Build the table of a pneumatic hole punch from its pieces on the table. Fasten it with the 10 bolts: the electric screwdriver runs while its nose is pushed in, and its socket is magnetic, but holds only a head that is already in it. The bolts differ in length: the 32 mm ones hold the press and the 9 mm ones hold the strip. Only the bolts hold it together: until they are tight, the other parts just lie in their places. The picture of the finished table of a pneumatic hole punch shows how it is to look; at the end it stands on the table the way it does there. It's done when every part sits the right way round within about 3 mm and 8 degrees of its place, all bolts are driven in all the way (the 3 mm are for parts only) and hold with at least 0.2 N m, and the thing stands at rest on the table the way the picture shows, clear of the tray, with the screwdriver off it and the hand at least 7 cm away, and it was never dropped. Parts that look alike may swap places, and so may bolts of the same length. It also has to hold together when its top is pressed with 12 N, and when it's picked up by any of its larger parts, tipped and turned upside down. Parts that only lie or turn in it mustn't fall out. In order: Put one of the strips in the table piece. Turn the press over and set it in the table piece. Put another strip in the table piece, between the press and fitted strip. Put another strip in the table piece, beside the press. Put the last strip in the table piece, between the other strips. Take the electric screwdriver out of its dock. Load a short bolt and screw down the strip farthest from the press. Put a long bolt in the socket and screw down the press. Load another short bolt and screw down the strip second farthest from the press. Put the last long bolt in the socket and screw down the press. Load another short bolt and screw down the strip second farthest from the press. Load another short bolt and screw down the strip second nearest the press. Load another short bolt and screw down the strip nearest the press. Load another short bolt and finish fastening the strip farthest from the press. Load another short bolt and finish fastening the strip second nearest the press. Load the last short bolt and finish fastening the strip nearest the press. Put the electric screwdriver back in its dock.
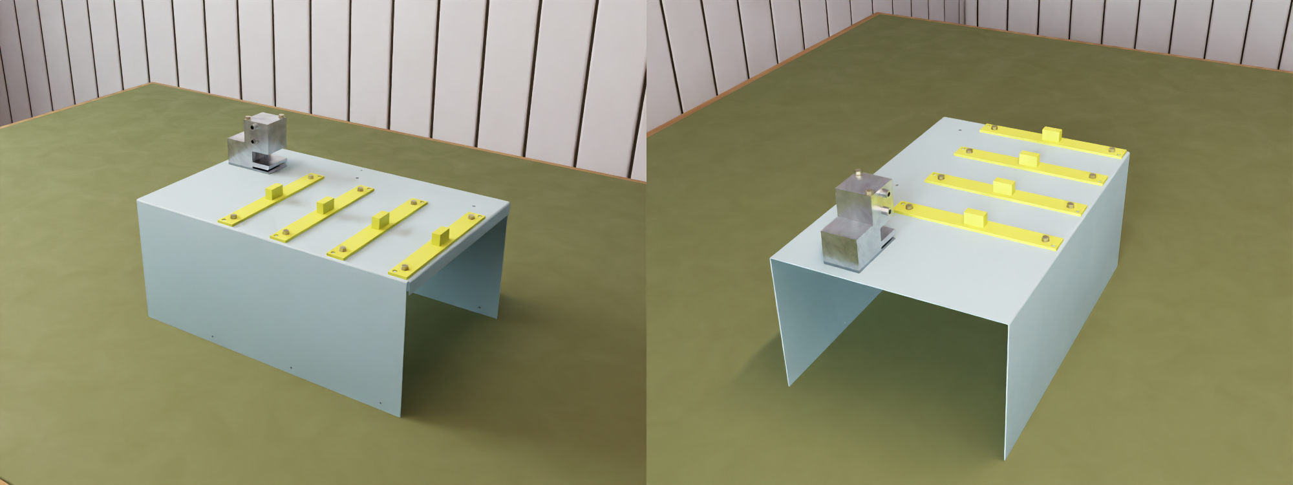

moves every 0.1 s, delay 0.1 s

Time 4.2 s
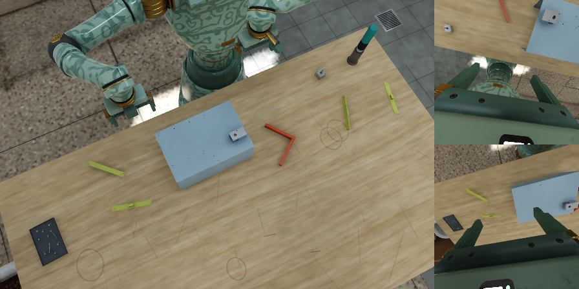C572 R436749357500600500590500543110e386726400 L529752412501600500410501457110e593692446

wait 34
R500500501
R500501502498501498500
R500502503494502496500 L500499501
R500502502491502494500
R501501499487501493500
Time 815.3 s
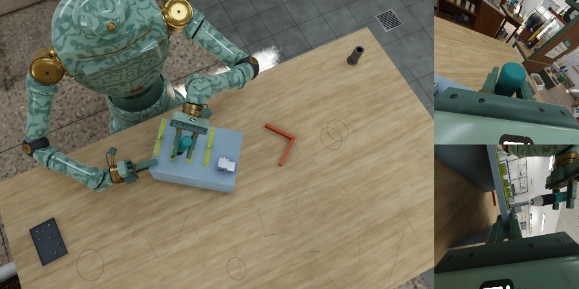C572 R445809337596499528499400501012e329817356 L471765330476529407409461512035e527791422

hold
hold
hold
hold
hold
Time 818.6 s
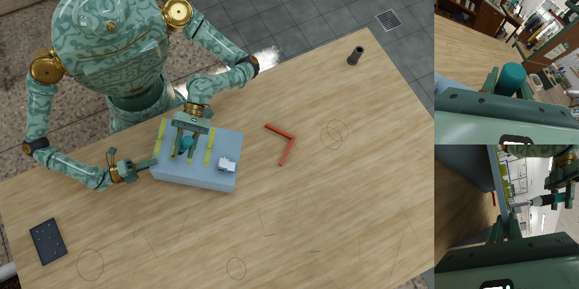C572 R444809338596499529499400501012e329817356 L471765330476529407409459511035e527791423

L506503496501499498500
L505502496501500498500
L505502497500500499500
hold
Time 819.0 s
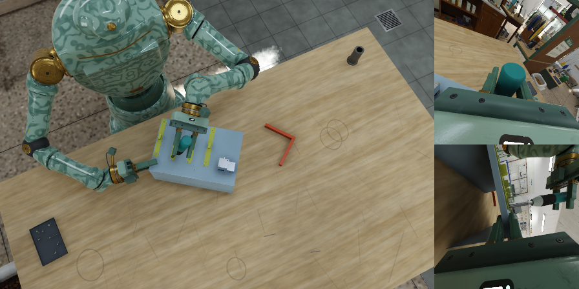C572 R444809338596499529499400501012e329817356 L470765330477529407408463511034e526790422

hold
hold
L507503497501500501500
L508502497
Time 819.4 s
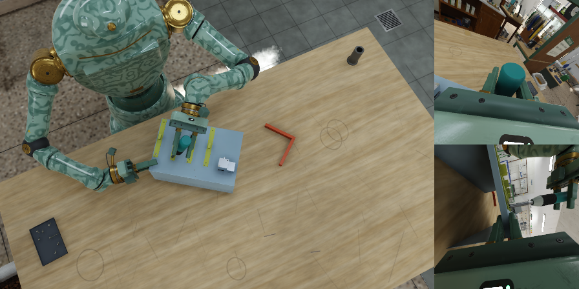C572 R444809338596499529499400501012e329817356 L470765330477529407407464512034e527791422

L507502497
hold
hold
hold
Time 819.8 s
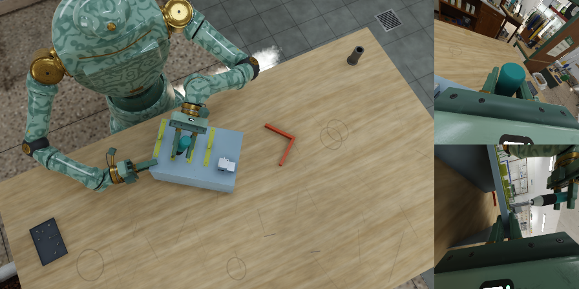C572 R444809337596499529499400501012e329817356 L470765330477529407407464512034e526790422

hold
hold
L506502498501499501500
L504500498501499499500
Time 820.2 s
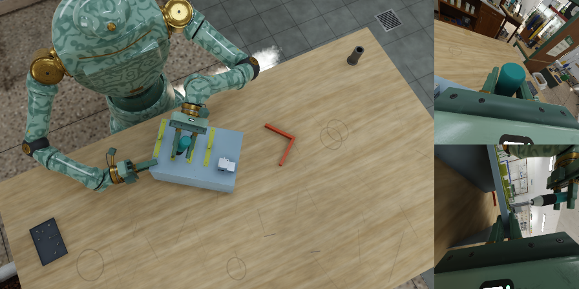C572 R444809337596499529499400501012e329817356 L470765330477529407407464512034e526790422

L501500498500500497500
L500499498500500497500
L498499499500500497500
L497499500499499497500
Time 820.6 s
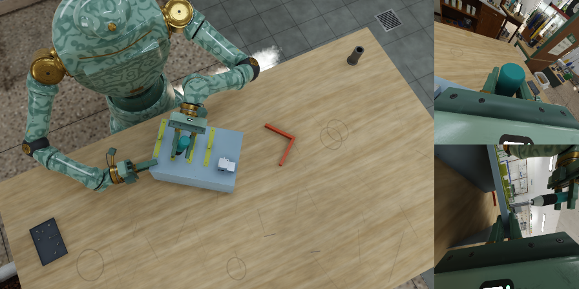C572 R444809337596499529499400501012e329817356 L469765330478530407406468512034e526789420

L496499500500499497500
L497499500
L499499500500500500500
hold
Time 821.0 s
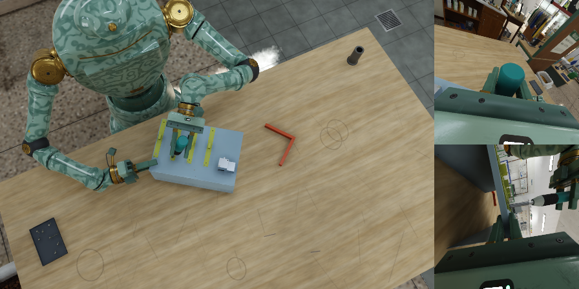C572 R444809337596499529499400501012e329817356 L468764330480531407405472511033e526788419

hold
hold
hold
hold
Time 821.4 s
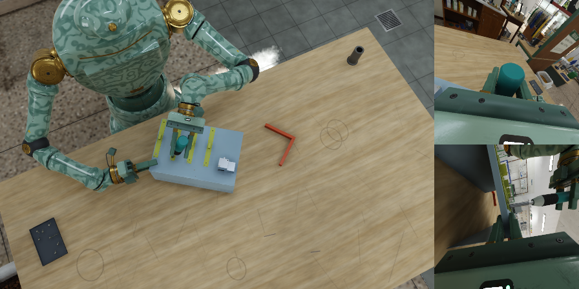C572 R444809337596499529499400501012e328817356 L468764330479531407405472512033e526788419

hold
hold
hold
hold
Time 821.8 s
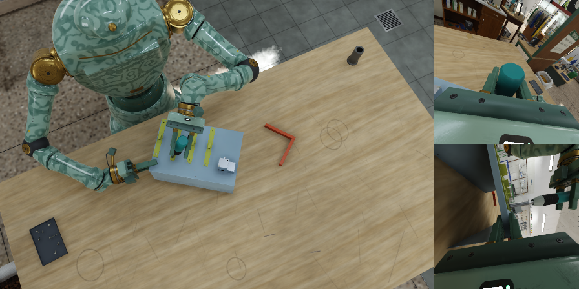C572 R444809337596499529499400500012e329817356 L468764330479531407405472512033e525788419

hold
hold
hold
hold
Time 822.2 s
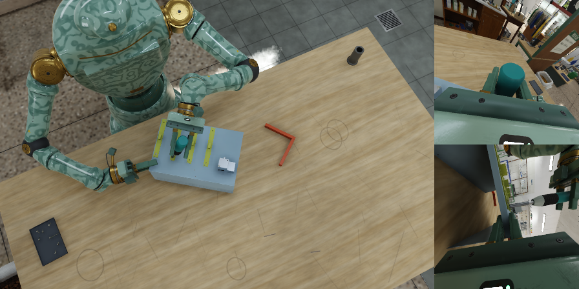C572 R444809337596499529499400500012e328817356 L468764330480531407405472512033e525788419

hold
L500500500
hold
hold
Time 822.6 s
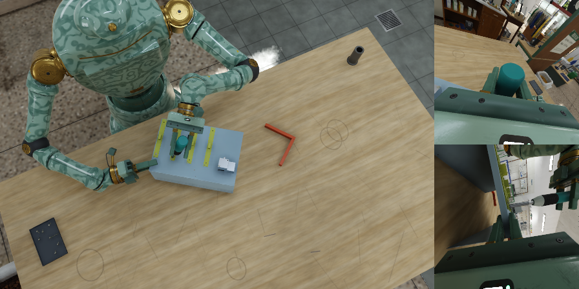C572 R444809337596499529499400500012e329817356 L468764330480530407405472512033e525789419

hold
hold
hold
L499499501
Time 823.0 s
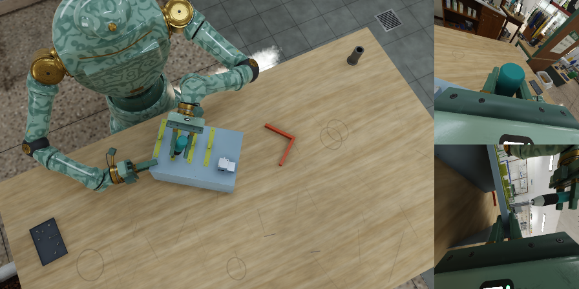C572 R444809337596499529499400501012e329817356 L468764330480530407405472512033e525789419

hold
hold
hold
hold
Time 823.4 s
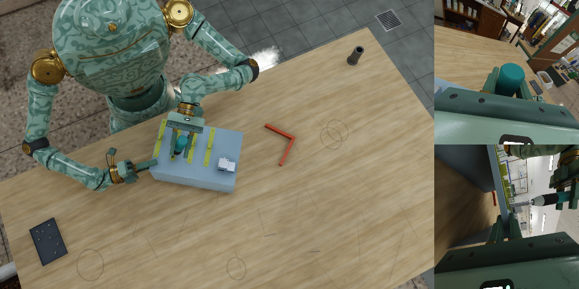C572 R444809337596499529499400501012e329817356 L468764330480530407405472512033e525788419

hold
hold
hold
hold
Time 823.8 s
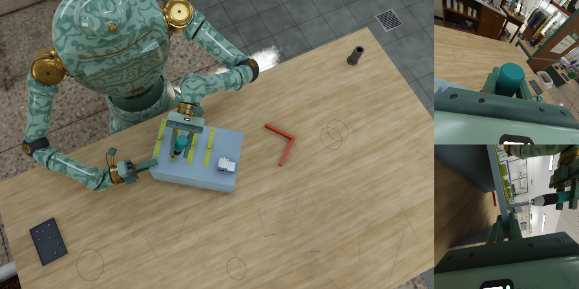C572 R444809337596499529499400500012e329817356 L468764330480530407405472512033e525789419

hold
hold
hold
hold
